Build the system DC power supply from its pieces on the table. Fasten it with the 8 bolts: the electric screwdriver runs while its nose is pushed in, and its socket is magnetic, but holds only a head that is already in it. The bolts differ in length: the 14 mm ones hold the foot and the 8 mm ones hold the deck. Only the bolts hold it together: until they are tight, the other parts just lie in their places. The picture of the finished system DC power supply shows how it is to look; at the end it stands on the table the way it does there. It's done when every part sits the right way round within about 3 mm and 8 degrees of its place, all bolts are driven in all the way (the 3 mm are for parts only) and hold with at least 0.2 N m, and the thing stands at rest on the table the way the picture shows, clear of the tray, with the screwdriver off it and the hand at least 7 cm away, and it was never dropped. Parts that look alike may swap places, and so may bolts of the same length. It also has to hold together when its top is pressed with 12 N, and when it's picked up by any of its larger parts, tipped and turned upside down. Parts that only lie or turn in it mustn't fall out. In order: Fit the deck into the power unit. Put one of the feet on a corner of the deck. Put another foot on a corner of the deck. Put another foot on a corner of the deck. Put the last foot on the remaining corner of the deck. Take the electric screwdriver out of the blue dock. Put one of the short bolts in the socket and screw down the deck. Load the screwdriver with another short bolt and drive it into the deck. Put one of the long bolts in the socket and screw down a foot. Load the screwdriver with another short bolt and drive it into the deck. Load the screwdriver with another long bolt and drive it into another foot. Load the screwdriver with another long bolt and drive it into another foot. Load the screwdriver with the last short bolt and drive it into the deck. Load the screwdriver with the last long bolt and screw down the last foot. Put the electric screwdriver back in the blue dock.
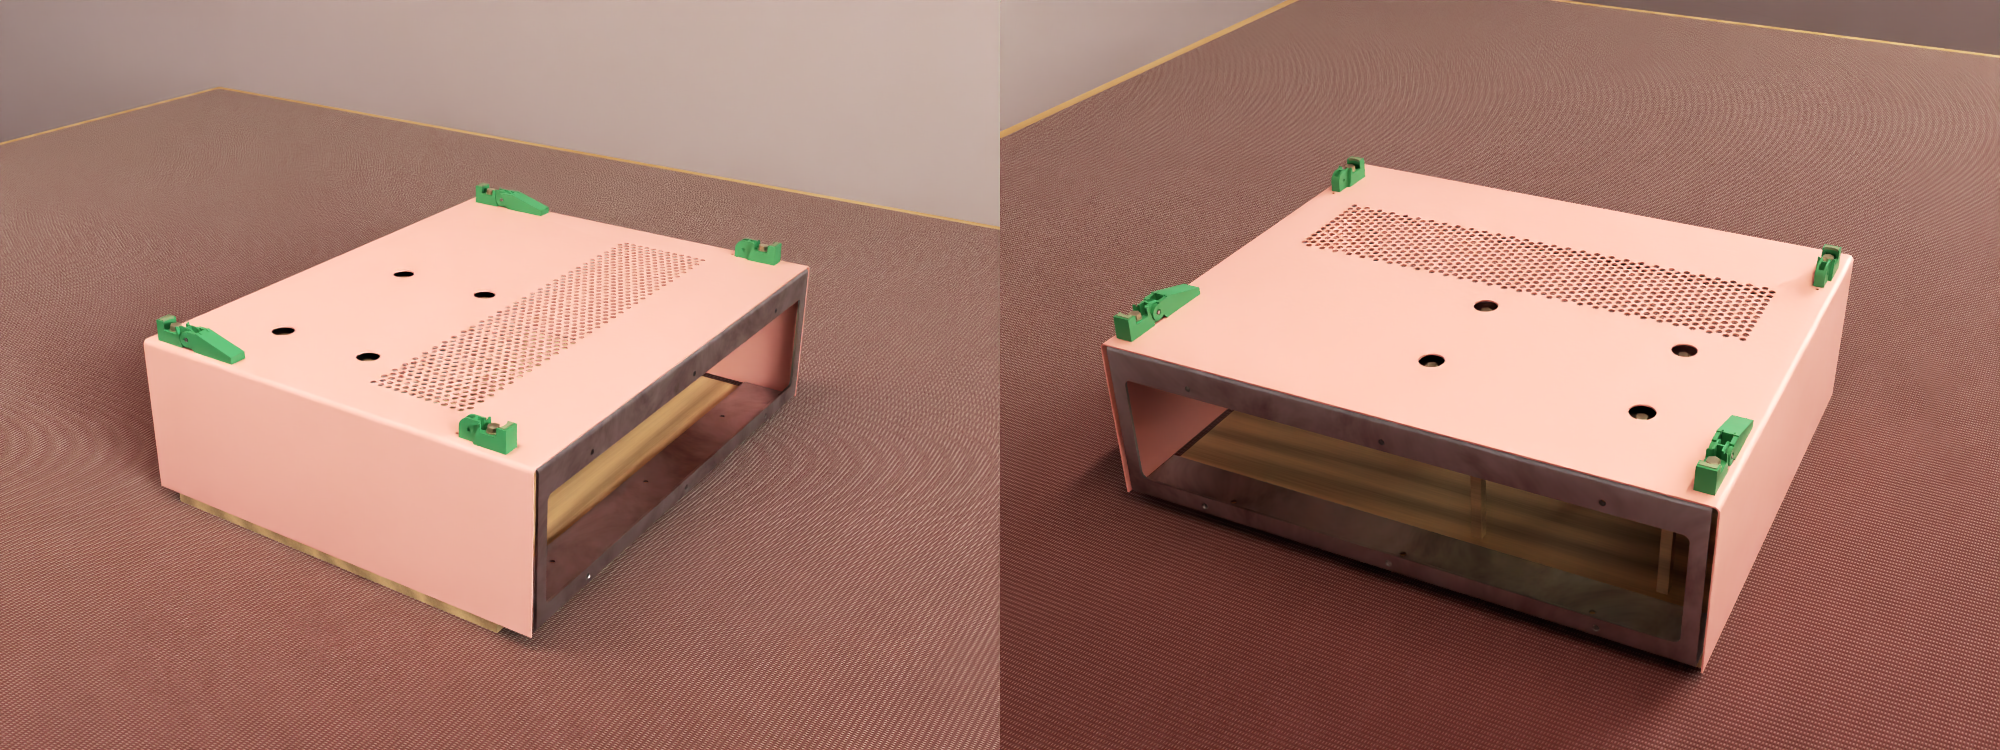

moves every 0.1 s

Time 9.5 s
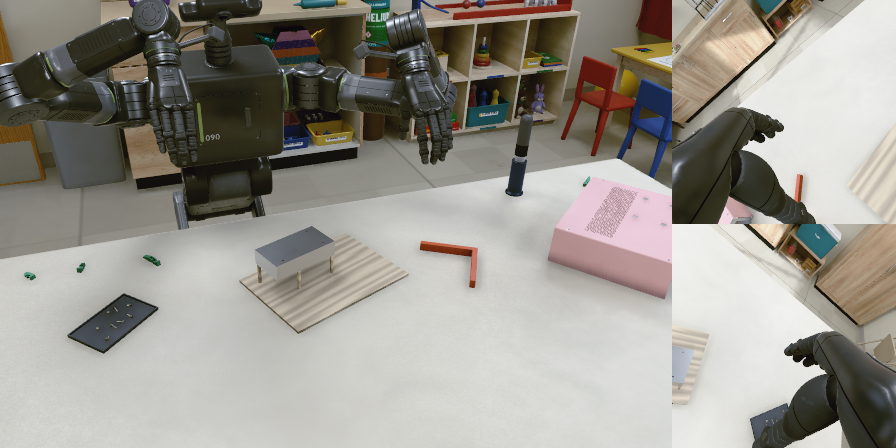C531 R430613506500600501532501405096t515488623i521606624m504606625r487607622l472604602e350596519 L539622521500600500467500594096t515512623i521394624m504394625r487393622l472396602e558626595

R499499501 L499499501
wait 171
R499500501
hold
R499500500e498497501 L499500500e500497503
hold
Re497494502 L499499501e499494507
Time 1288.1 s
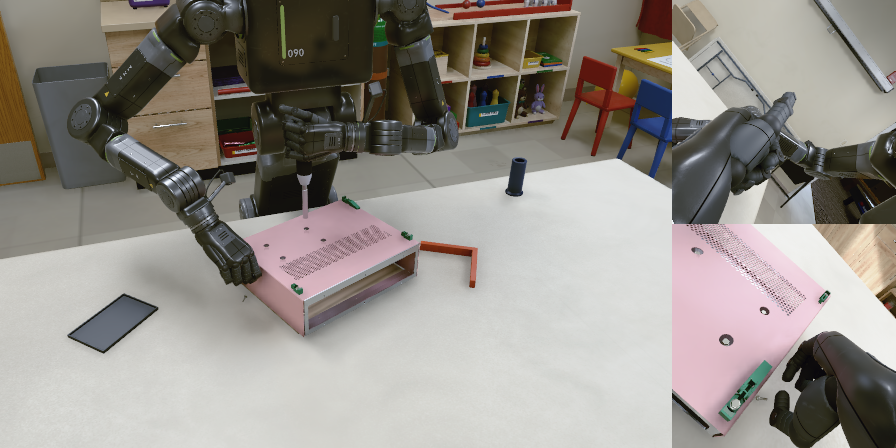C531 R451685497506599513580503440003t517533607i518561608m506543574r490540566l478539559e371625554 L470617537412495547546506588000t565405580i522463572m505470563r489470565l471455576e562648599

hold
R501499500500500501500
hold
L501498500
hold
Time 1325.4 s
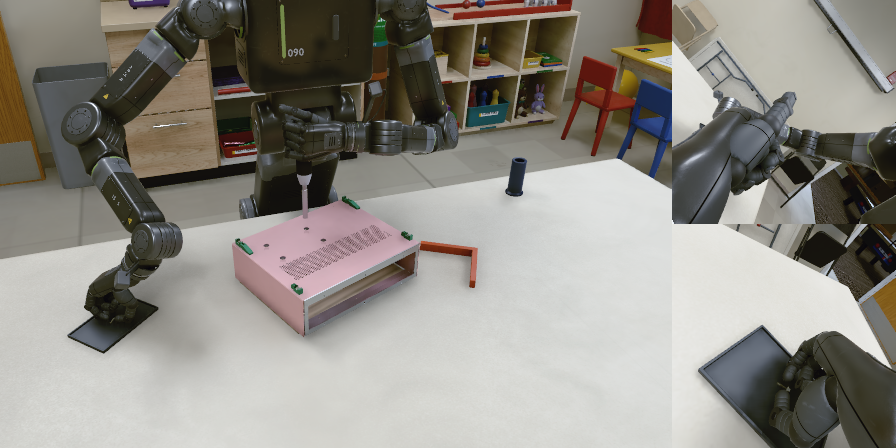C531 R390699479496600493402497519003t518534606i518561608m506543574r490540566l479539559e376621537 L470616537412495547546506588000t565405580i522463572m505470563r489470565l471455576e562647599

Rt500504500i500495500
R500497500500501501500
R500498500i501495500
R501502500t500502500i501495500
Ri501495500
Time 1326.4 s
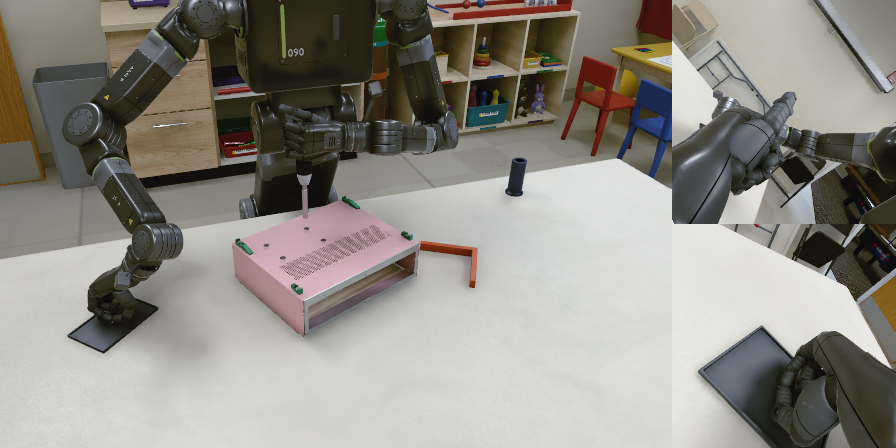C531 R390699479495600493402497520000t518538605i519552607m506543573r490540565l479539558e377621537 L470617537412495547546506588000t565405580i522463572m505470563r489470565l471455576e562647599

Rm500500497r500500497e506516513
Rt500502500m500500497r500500497l501501498
Rt501501500m500500497l501501498
R501502501i500499500r500501498l500501498
hold
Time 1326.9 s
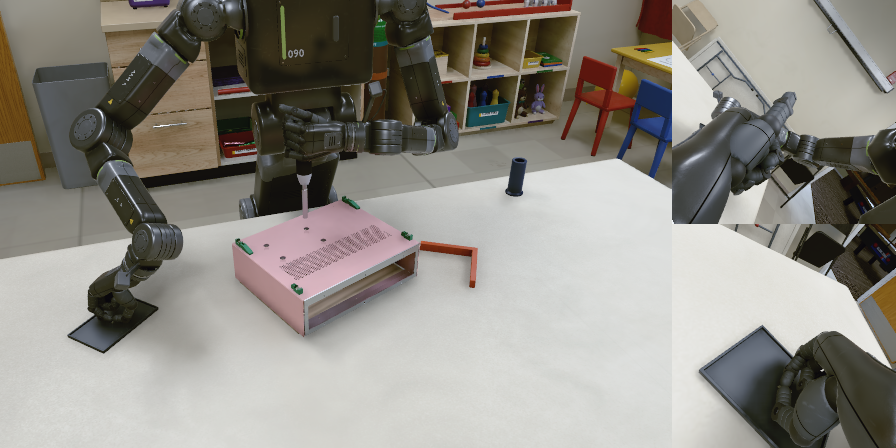C531 R390699479495600493402497520000t518538605i519551607m506543568r490540561l479540555e378625540 L470616537412495547546506588000t565405580i522463572m505470563r489470565l471455576e562648599

Rr500501500l500500501
Rm500500501
Ri500500501r500500501
R501499500t500500501
R500495500501500499500r500500501
R500490500504500498500m500500501
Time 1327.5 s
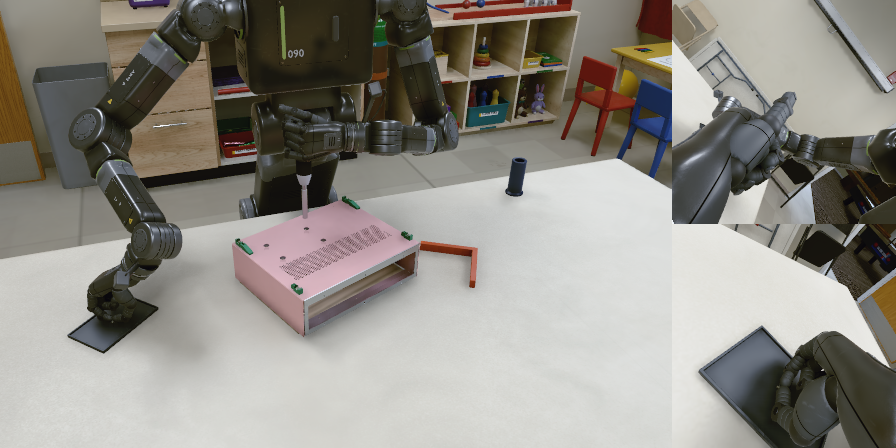C531 R390699479496600494402498520000t518538606i519552608m506543569r490541562l479540556e378625540 L470617537412495547546506588000t565405580i522463572m505470563r489470565l471455576e562648599

R501486500506500498500t500501500i500499499
R502489500505500498500
R501495501l500500501
hold
hold
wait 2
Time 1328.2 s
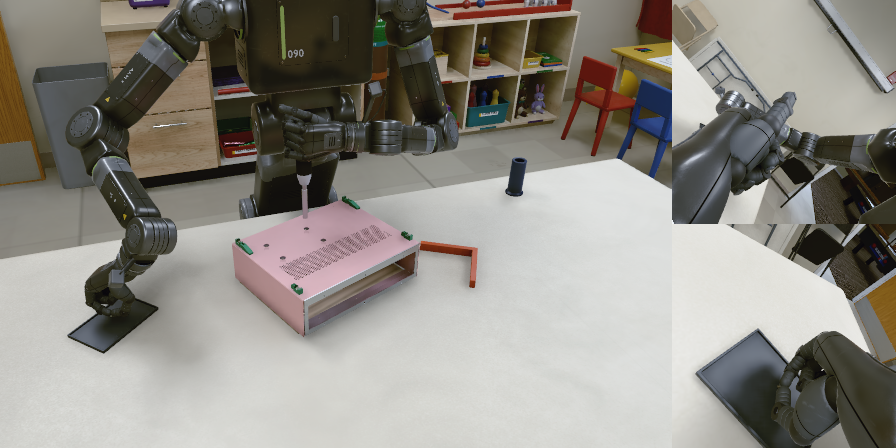C531 R390695480499600500402499520000t518538606i519552608m506543570r490541562l478540557e377624538 L470617537412495547546506588000t565405580i522463572m505470563r489470565l471455576e562648599

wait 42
R501498500500498500500 L502497499
R504497501500495500500 L506488493499498499500
R507495501500490501500 L512478485499495497500
R510494502500485501500 L519472472498493496500
R512492502500482500500 L525473462498491495500
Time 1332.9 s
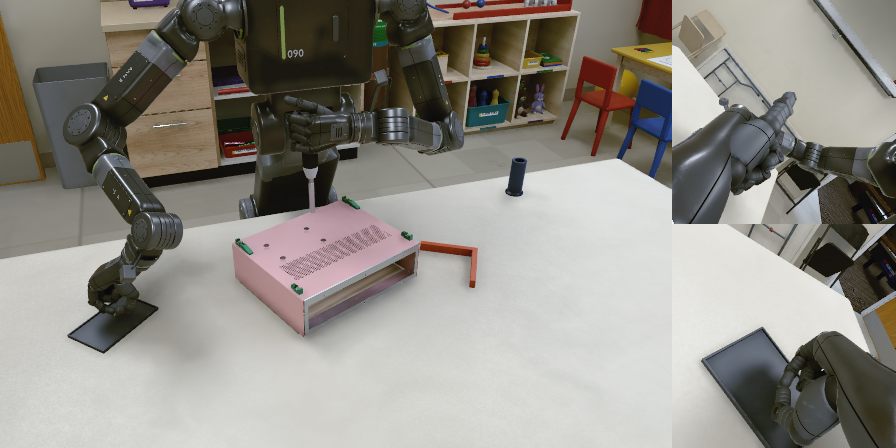C531 R393694480498600499400498507000t518538606i519552608m506543570r490541562l478540557e375622539 L474610530409498542541506591000t565405580i522463572m505470563r489470565l471455576e566646593

R513491503499481500500 L529482456497490495500
R513491503499480500500 L530491454497490495500
R513491503500480500500 L530495453498491495500
R514490503500480500500 L529496453498491495500
R515489502500480500500 L529502454498490495500
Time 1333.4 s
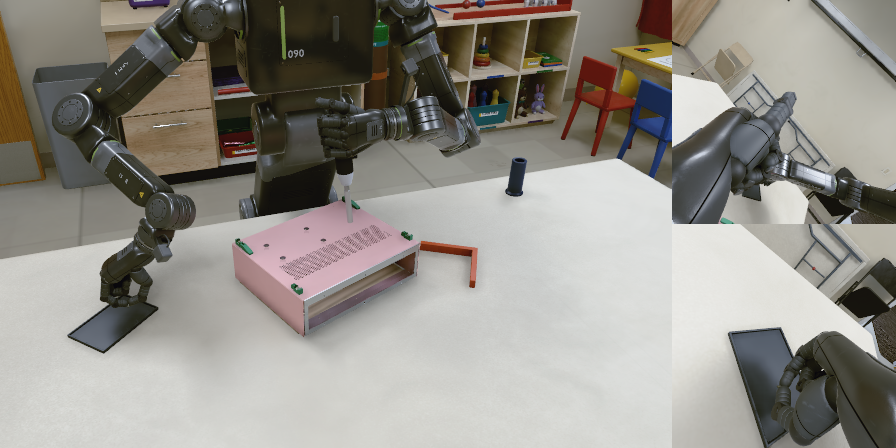C531 R399690482498600498404498472000t518539606i519552608m506543570r490541562l478540557e370617541 L489605506404507526527507596000t565405580i522463572m505470563r489470565l471455576e572640580

R516489502500480501500e491486499 L528511456498490495500
R516489502499480500500 L524526463498491495500
R516488503499480500500 L520539469498493496500
R517489504500480500500 L514547479498494497500
R518488503500480500500 L510547486499495497500
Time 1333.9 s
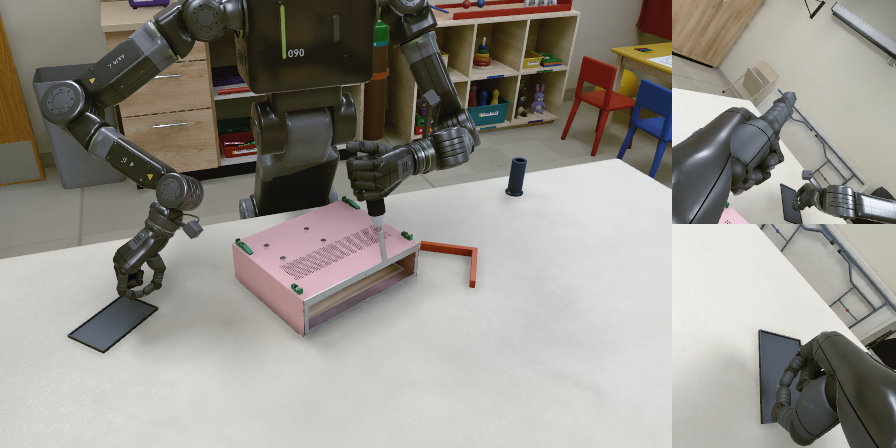C531 R407685483499600497420497440000t518539606i519552608m506543570r490541562l478540557e366611541 L500620487402514512514508599000t565405580i522463572m505470563r489470565l471455576e569640578

R518488504500480500500 L508538492499496497500
R520487504499480500500 L507529495
R520487504499480500500 L503514498
R521486505500480500500 L501505500500499499500
R520486505500480500500
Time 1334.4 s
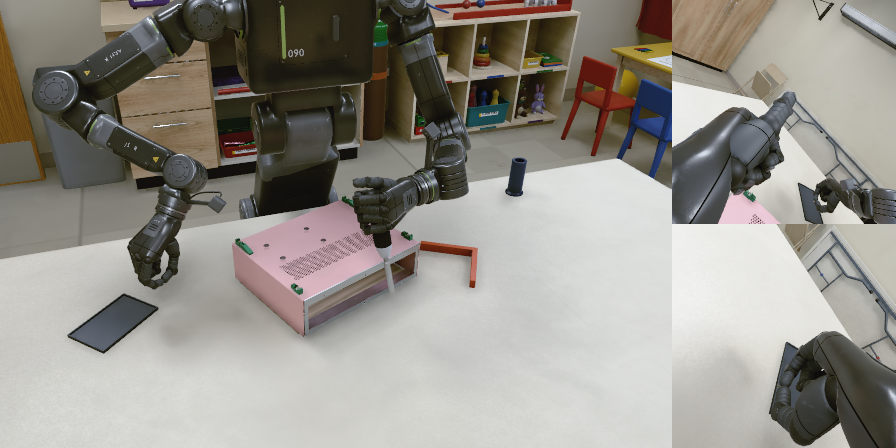C531 R416679486499600496446497416000t518539606i519552608m506543570r490541562l478540557e363606541 L502633484402516509510509599000t565404580i522463572m505470563r489470565l471455576e566642580

R520485504499480500500
R520486504499480500500 L501498501
R521486504500480500500
R522486503500480500500
R522486504500480500500 L501499500500500499500
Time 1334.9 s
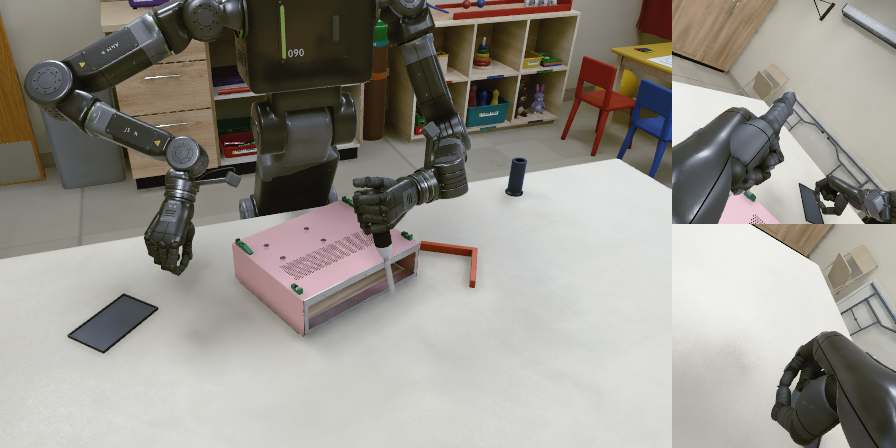C531 R426672488500600496479496402000t518539606i519552608m506543570r490541562l478540557e361601540 L502633484402516508510509599000t565404580i522463572m505470563r489470565l471455576e566642580

R521486505500480500500
R520486504500480500500
R521486504499480500500 L501498501
R522486504499480500500
R521485504500480500500
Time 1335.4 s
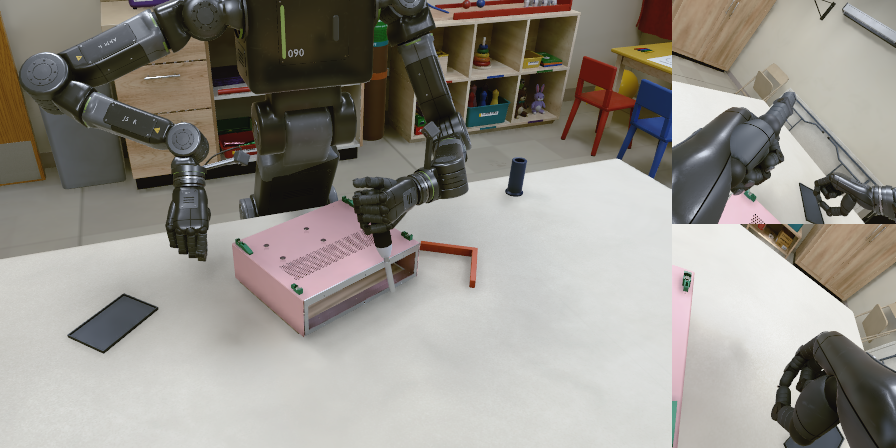C531 R436665490501600495515495401000t518539606i519552608m506543570r490541562l478540557e360596539 L502633484402516508510508599000t565404580i522463572m505470563r489470565l471455576e566642580

R520486504500480500500
R520486504500480500500
R520487503500480500500
R520486502500480500500
R521487503500480500500
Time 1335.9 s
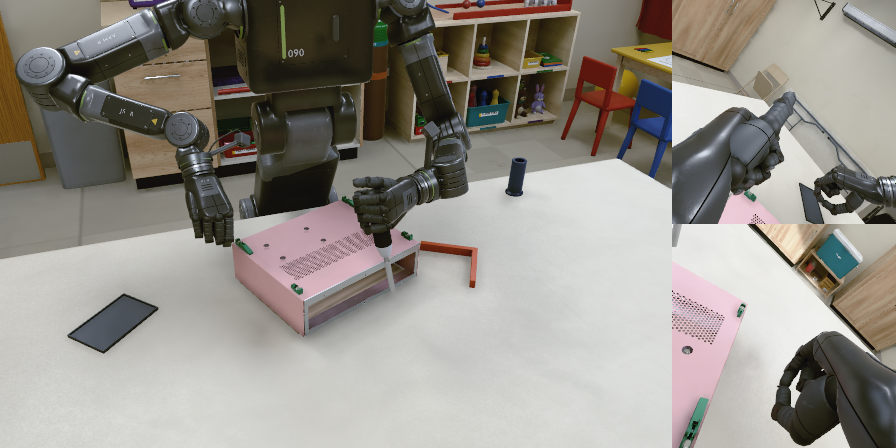C531 R446659491502600496549496413000t518539606i519552608m506543570r490541562l478540557e360594536 L502633484402516508510509599000t565404580i522463572m505470563r489470565l471455576e566642580

R521486504499480500500
R521486504499480500500
R521486504500480500500
R521486504500480500500
R521486504500480500500
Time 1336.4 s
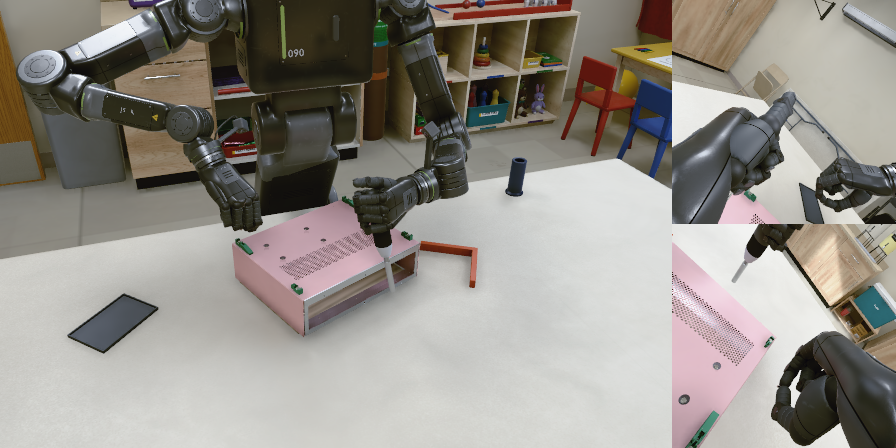C531 R456652492503600496576495435000t518539606i519552608m506543570r490541562l478540557e363594532 L502633484402516508510509599000t565404580i522463572m505470563r489470565l471455576e566642580

R522486505500480500500e509501486
R522486505500480500500
R521485505500480500500
R521486505500480500500
R521486504499480500500
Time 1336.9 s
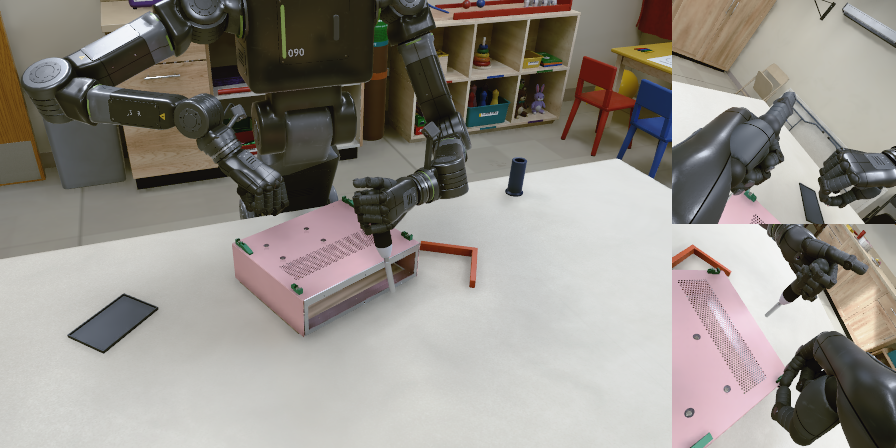C531 R466645494504600497594495466000t518539606i519552608m506543570r490541562l478540557e368596524 L502633484402516508510508599000t565404580i522463572m505470563r489470565l471455576e566642580

R521486504500480500500
R522486505500480500500
R522486505500480500500
R521486505499480500500
R520486504499480500500
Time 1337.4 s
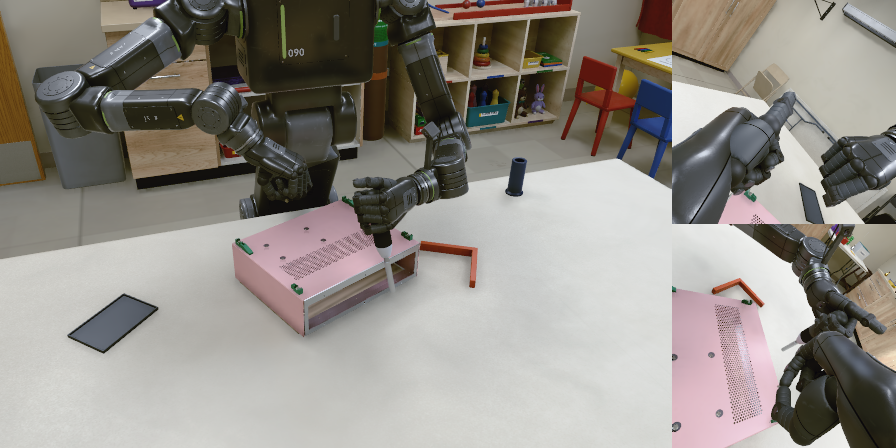C531 R477639495505600498600495501000t518539606i519552608m506543570r490541562l478540557e378599515 L502633484402516508510508599000t565404580i522463572m505470563r489470565l471455576e566642580

R521486504500480501500
R521486504500480501500i500499500
R520487505500480500500
R519488505500481500500
R518488505500481500500
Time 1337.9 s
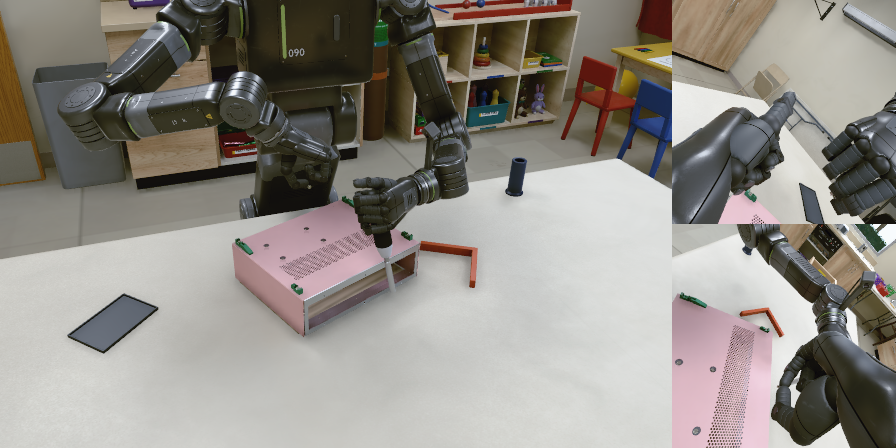C531 R487632497504600500593496536000t518539606i519552608m506543570r490541562l478540557e392601505 L502633484402516508510508599000t565404580i522463572m505470563r489470565l471455576e566642580

R517488504500480501500
R516489503499480501500
R516489503499480500500
R515489503500480500500t499501499
R514490504500480500500
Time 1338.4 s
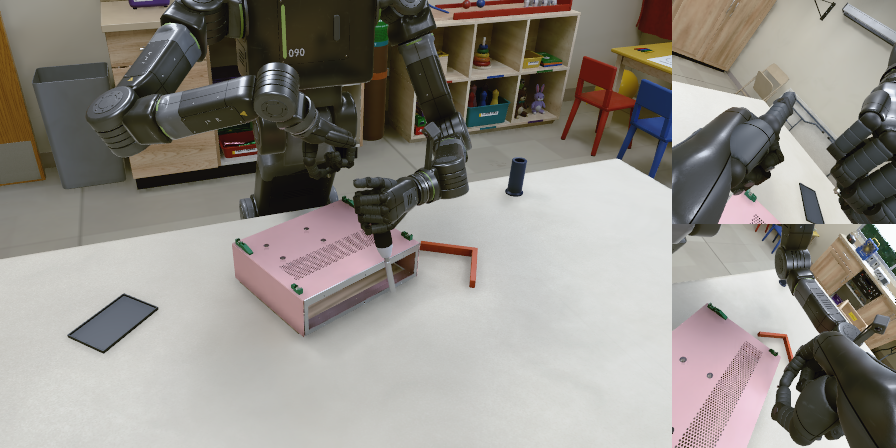C531 R496627497504600501574497567000t518539606i519552608m506543570r490541562l478540557e408600498 L502633484402516508510508599000t565404580i522463572m505470563r489470565l471455576e566642580

R513490504500480501500
R512491503499480501500
R512491503499480500500i500498499
R511491503500481500500
R511491503500482501500
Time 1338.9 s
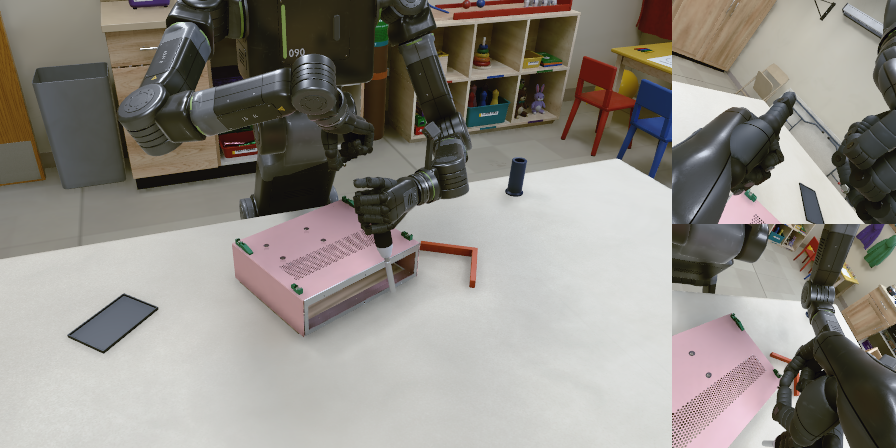C531 R502623498503600501547497588000t517539606i519552608m506543570r490541562l478540557e423597494 L502633484402516508510509599000t565404580i522463572m505470563r489470565l471455576e566642580

R509492503500485501500
R507494502499490500500e516492496
R503497501500495500500
R500498501500498500500
Rt501501500
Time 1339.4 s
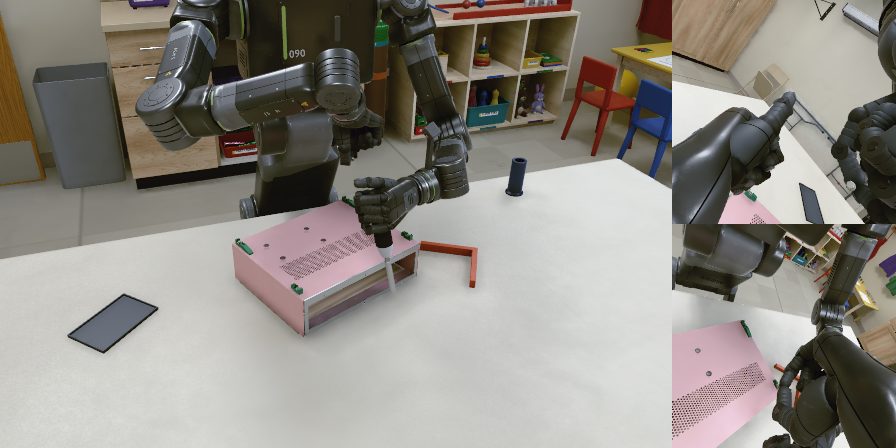C531 R506621498502600502532498595000t517539606i519551608m506543570r490541562l478540557e430595492 L502633484402516508510508599000t565404580i522463572m505470563r489470565l471455576e566642580

hold
hold
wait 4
R500499501
hold
hold
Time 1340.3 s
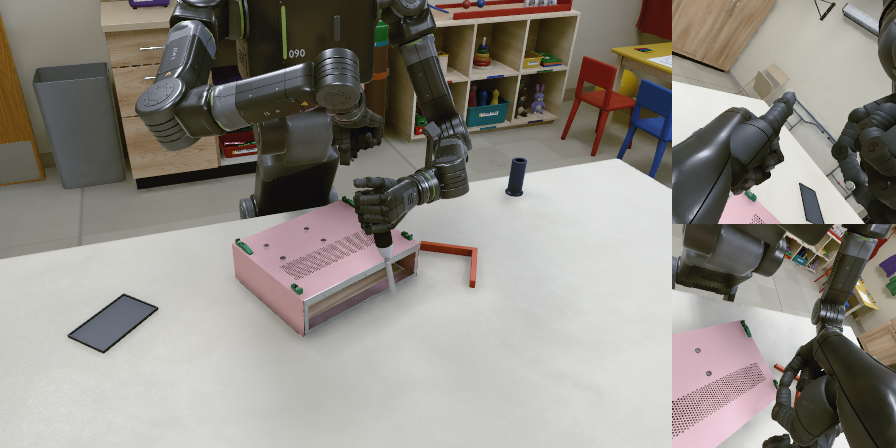C531 R506621498502600502532498595000t518539606i519551608m506543570r490541562l478540557e430595492 L502633484402516508510509599000t565404580i522463572m505470563r489470565l471455576e566642580

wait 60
L503499499501499500500
L509500495504496502500
L516501490508493505500
L523502485511491507500
L528502482513490508500
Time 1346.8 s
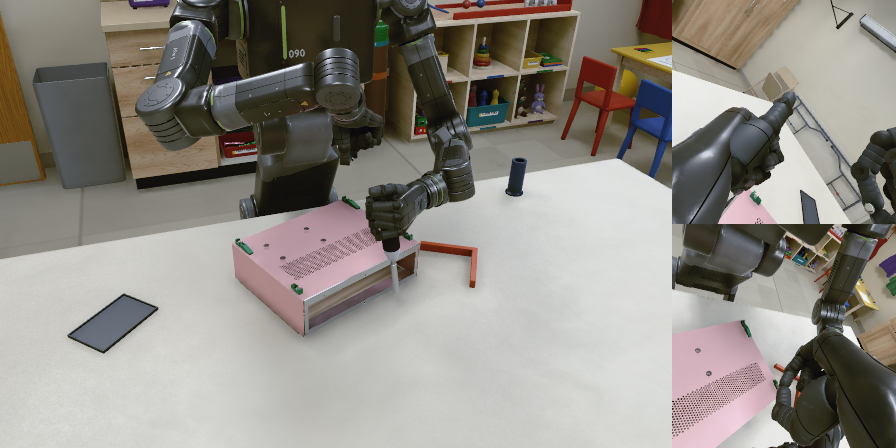C531 R506621498502600502532498595000t518539606i519551608m506543570r490541562l478540557e430595492 L508634480400508501501499600000t565404580i522463572m505470563r489470565l471455576e567642581

L529502481514489508500
L528502481514488508500
L529503481514488508500m500497495
L529503482514488509500
L528502482514488509500i500499496
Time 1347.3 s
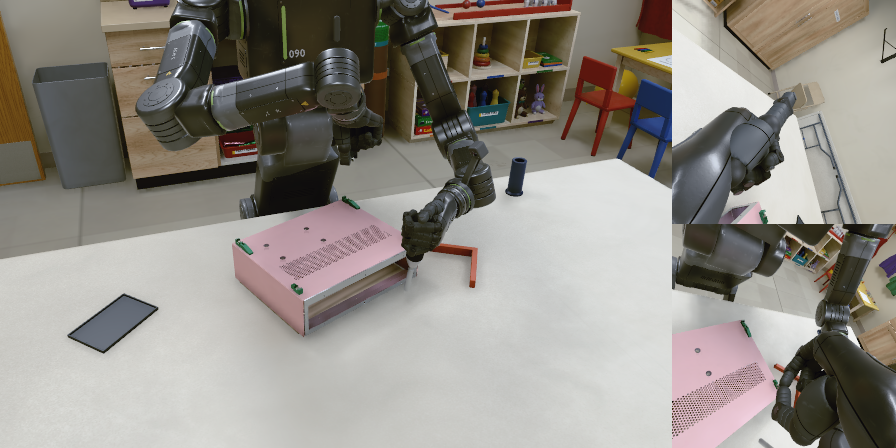C531 R506621498502600502532498595000t518539606i519551608m506543570r490541562l478540557e430595492 L524635469402494481484473595000t565404580i522463572m505470563r489470564l471455576e570640580

R499503498499502499500 L528501481514488509500
R499511493498505498500 L529501481514488508500
R500521486497510497500 L528502481514488508500e513490492
R502530481496514496500 L527502481514489509500i500499496
R504536478495516496500 L526501481514489509500
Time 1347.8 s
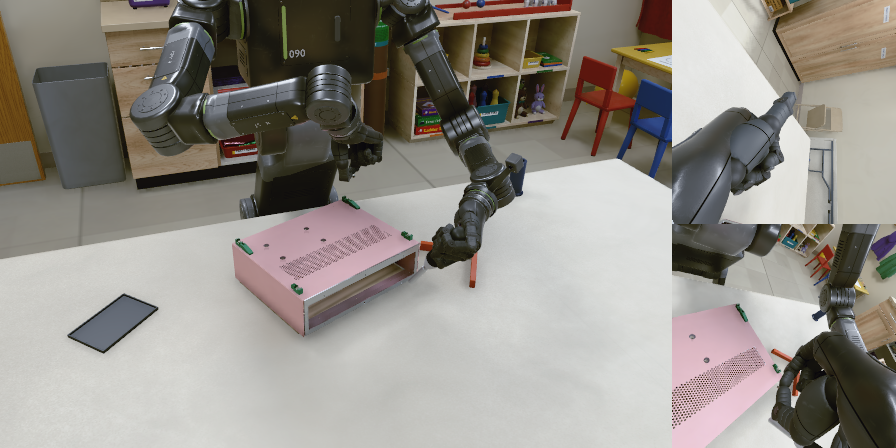C531 R506629493506600497543500590000t518539606i519551608m506543570r490541562l478540557e426598494 L539637458410485460473448581000t565404580i522463572m505470563r489470564l471455576e575637577

R507540478494517495500 L527501481515488509500
R511541478494517495500 L527501481515488508500
R513542480494517494500 L526501481515488509500
R514541481494518494500e496517509 L527501481515488509500
R514541481494518495500 L526501482515489509500
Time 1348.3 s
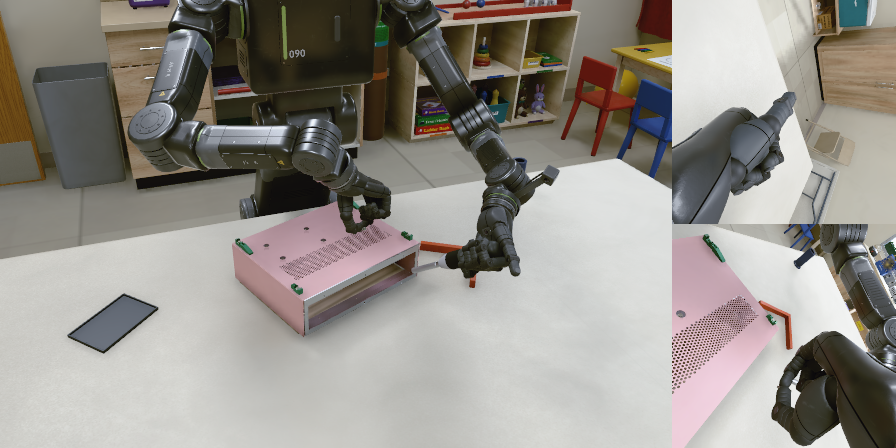C531 R512650482511598486568503573000t518539606i519551608m506543570r490541562l478540557e422608498 L553638447423484438469425558000t565404580i522464572m505470563r489470564l471455576e579631571

R514540480494518495500 L524501484513490508500
R514541481494517494500 L519500487510492506500
R515540482494517494500 L512500491507494504500
R515540482494517495500 L505498496
R515540483494517495500 L501498500502499500500
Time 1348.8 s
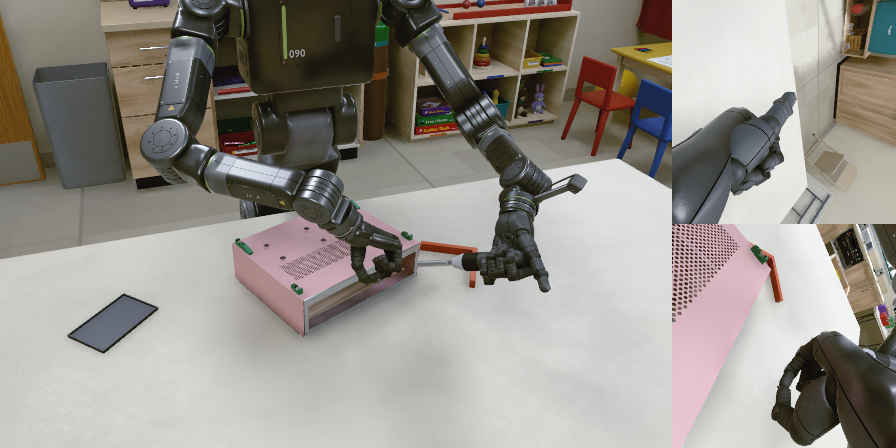C531 R519672471513595473587502548000t518539606i519551608m506543570r490541562l478540557e425618504 L563639441433486427471414543000t565404580i522464572m505470563r489470564l471455576e580627566

R514539483494517495500
R513535485494515495500 L499498501502500500500
R510527489495512496500
R507517493496508497500
R503507497498504498500
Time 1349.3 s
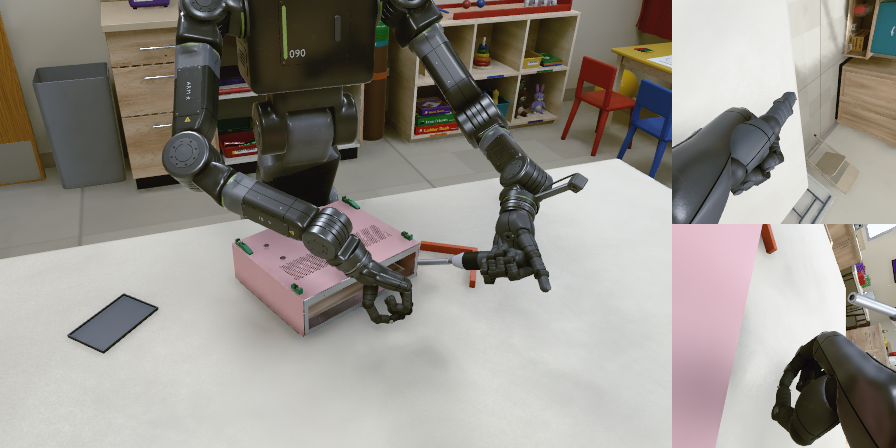C531 R525688464512592463596499527000t518539606i519551608m506543570r490541562l478540557e432625510 L563639441433487427471414542000t565404580i522464572m505470563r489470564l471455576e580626566

R501501500
hold
hold
hold
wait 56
R499496502501498500500t500503499i501496498
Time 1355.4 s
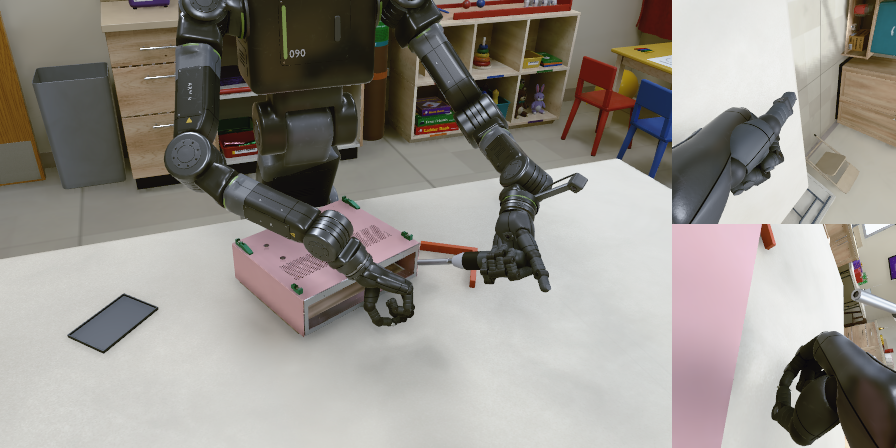C531 R525689464512592462596498526000t518539606i519551608m506543570r490541562l478540557e432626510 L563639441433487427471414542000t565404580i522464572m505470563r489470564l471455576e580626566

R499492504502494499500t500504498i501495497m500501498r500500498l500500498
R499487505504490498500m500500497r500500497
R499483507506486497500t500505498m500500497l501501498
R499479508508484496500m500500497r500501497l501501498
R499478508508483496500m500500497l500501498
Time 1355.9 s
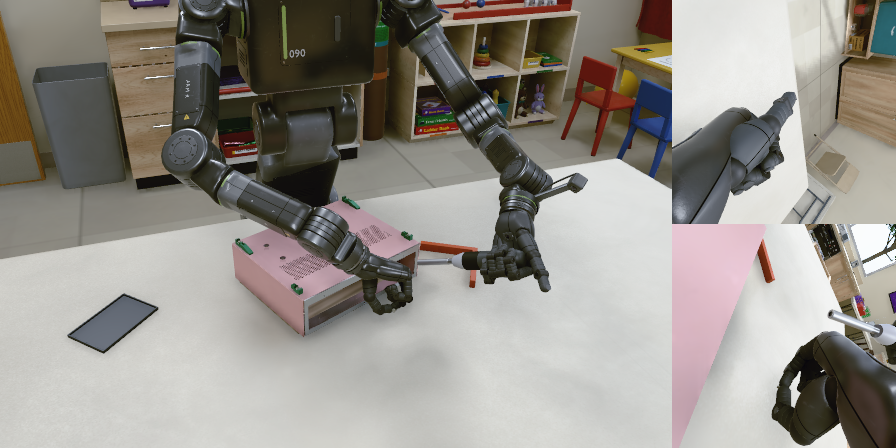C531 R526681467523594475588491546000t517539606i519551608m506544566r490542559l479541554e432623508 L563639441433487427471414542000t565404580i522464572m505470563r489470564l471455576e580626566

R500477509508482496500r500501497l500500498
R501477509508482496500m500501498l500500498
R502478509508482496500r500501498l500501498
R505481513509482496500m500501498
R509484516508483497500
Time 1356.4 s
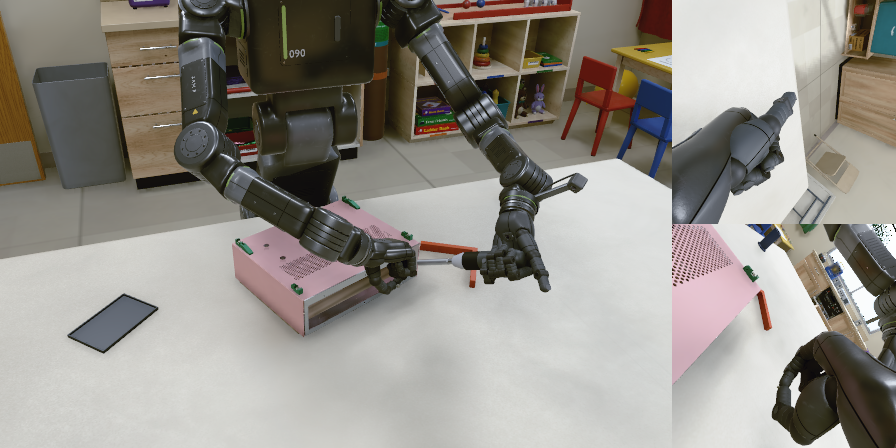C531 R528671472534594498569476569000t517539606i519551608m506545563r490543556l478542551e440618505 L563639441433487427471414542000t565404580i522464572m505470563r489470564l471455576e580626566

R513489518507484497500
R514492518506486497500
R514493518506488498500
R511494515504491498500
R505496508502495499500
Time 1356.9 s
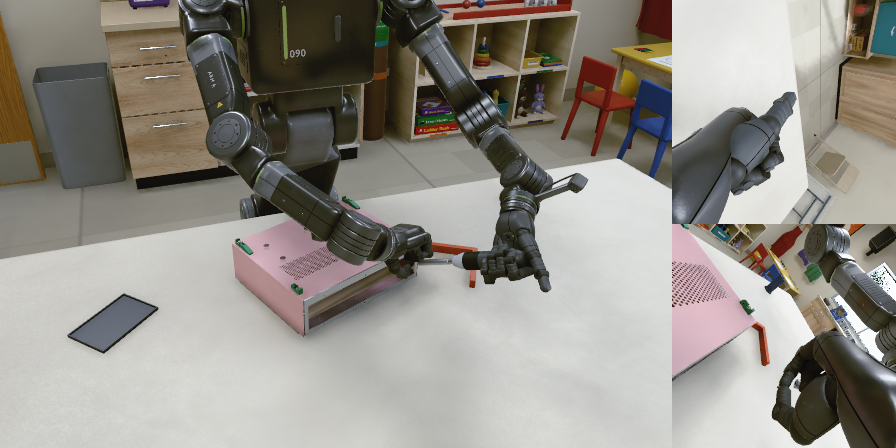C531 R535668481537592514552467579000t517539606i519551608m506545562r490543556l478542551e455614505 L563639441433487427471414542000t565404580i522464572m505470563r489470564l471455576e580627566

R500498503
hold
hold
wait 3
Rt501504498
hold
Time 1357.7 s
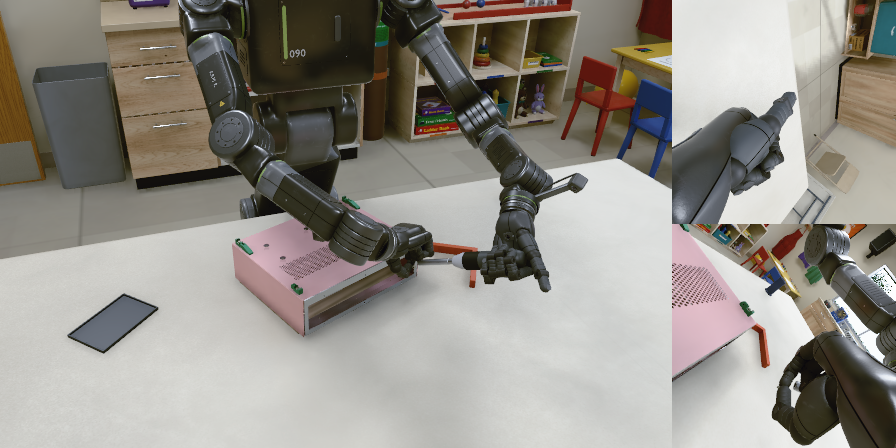C531 R535668481537592515551467579000t517539606i519551608m506545562r490543556l478542551e456613505 L563639441433487427471414542000t565404580i522464572m505470563r489470564l471455576e580627566

hold
hold
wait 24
R500498503
R502497505
R502498506
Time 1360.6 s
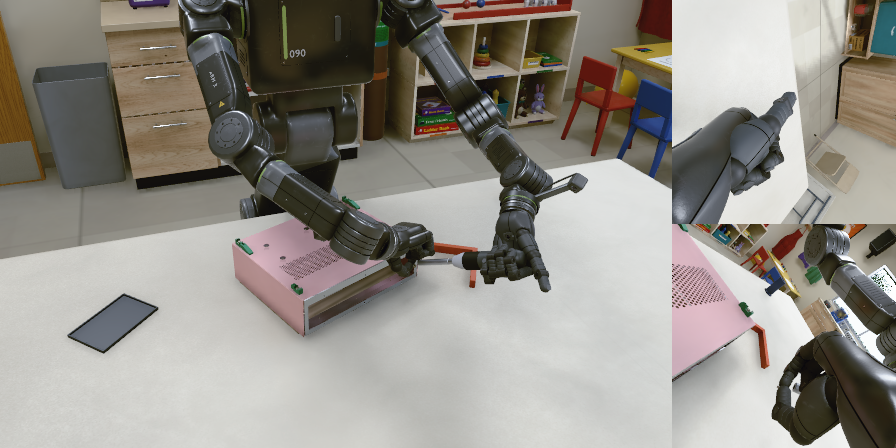C531 R536668481537592515551467579000t517539606i519551608m506545562r490543556l478542551e456613506 L563639441433487427471414542000t565404580i522464572m505470563r489470564l471455576e580627566

R501498505
R501498504
R501497503500500501500
R501497502
R501496500
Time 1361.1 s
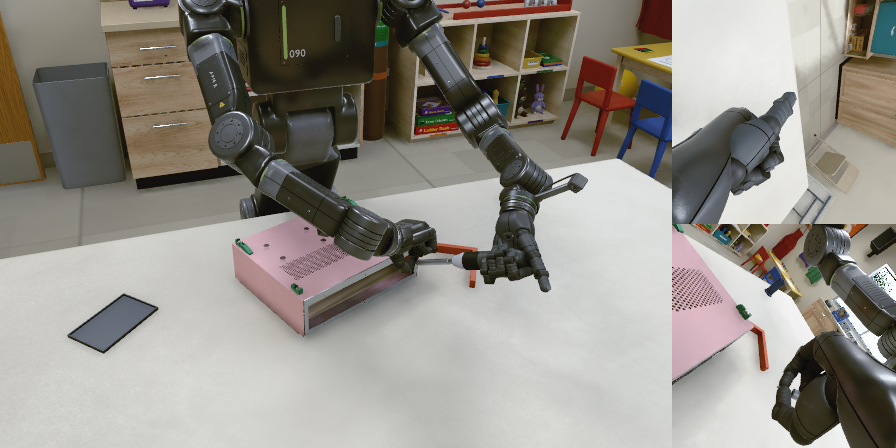C531 R537667483536592515551467579000t517539606i519551608m506545562r490543556l478542551e456614506 L563639441433487427471414542000t565404580i522464572m505470563r489470564l471455576e580626566

hold
hold
hold
hold
hold
hold
hold
R498499501
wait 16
R499498501
R500498500
hold
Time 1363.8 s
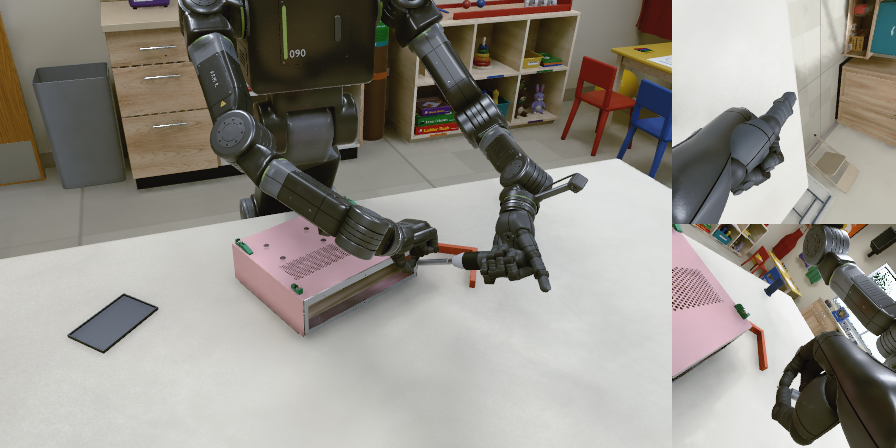C531 R538667482536592515552467579000t518539606i519551608m506545562r490543556l478542551e457613506 L563639441433487427471414542000t565404580i522464572m505470563r489470564l471455576e580626566

R500498500
R500498501
R500497501
hold
R498497500
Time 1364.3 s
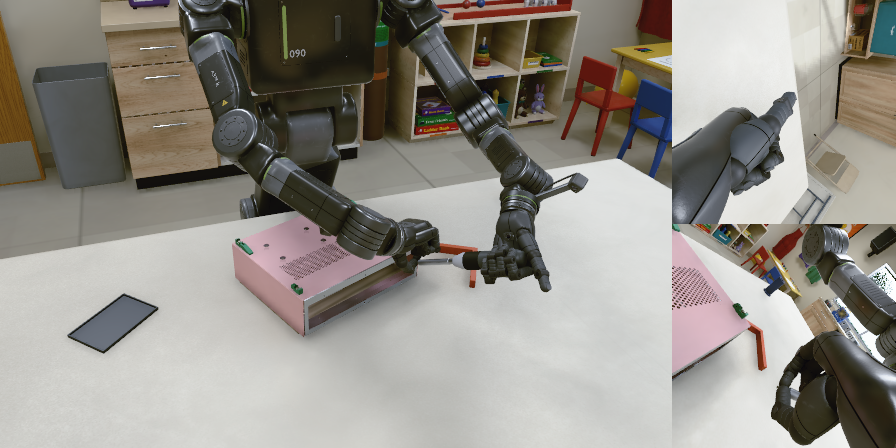C531 R538666482536592515552467579000t518539606i519551608m506545562r490543556l478542551e458612506 L563639441433487427471414542000t565404580i522464572m505470563r489470564l471455576e580626566

R498497499 L498499501501500501500
R499498499
R500500500 Li500499496
R501500501
R500498502
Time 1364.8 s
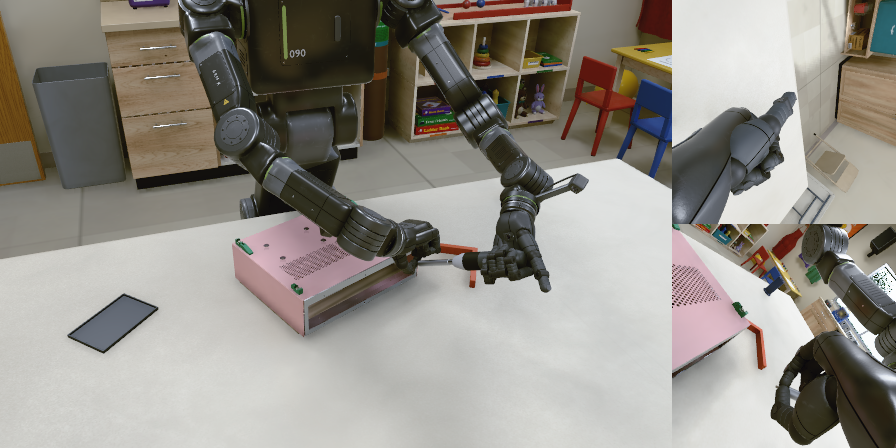C531 R538667482536592515551467579000t519539606i519551608m506545562r490543556l478542551e459612506 L563639441433487427471414542000t565404580i522464572m505470563r489470564l471455576e580626566

R499497503
R498496502
R497497500
R497498499 Lr500498496
R498500499
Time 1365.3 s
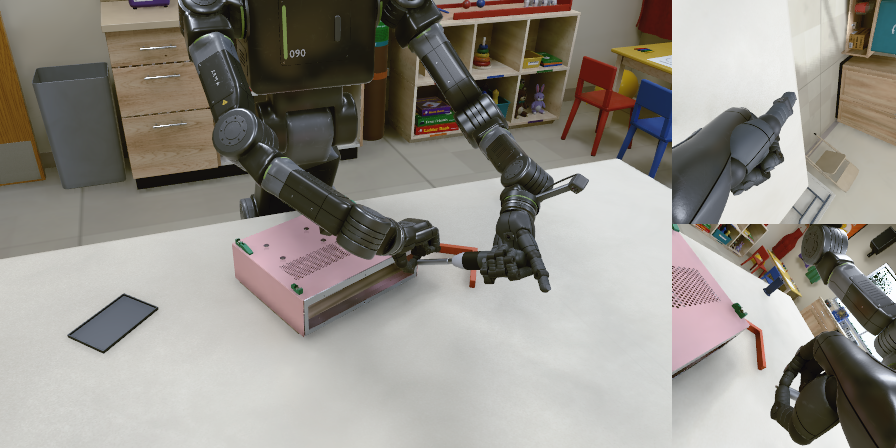C531 R538666482536592515552467579000t519539606i519551608m506545562r490543556l478542551e458612506 L563639441433487427472414542000t565404580i522464572m505470563r489470564l471455576e580626566

R500500500
R501500502
R500498503t499505498
R499497503
R497496502
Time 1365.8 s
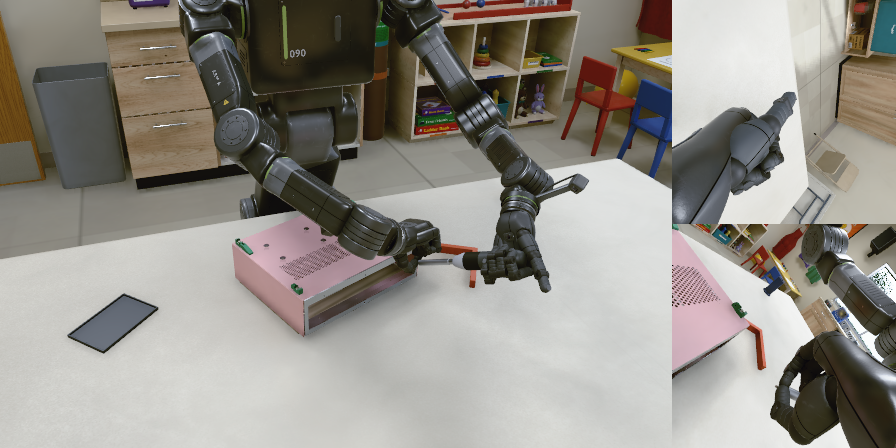C531 R539666482536592515552467579000t519539607i519551608m506545562r490543556l478542551e458612506 L563639441433487427472414542000t565404580i522464572m505470563r489470564l471455576e580626566

R497496500
R496498498
R498499499
R499499501
R500499502
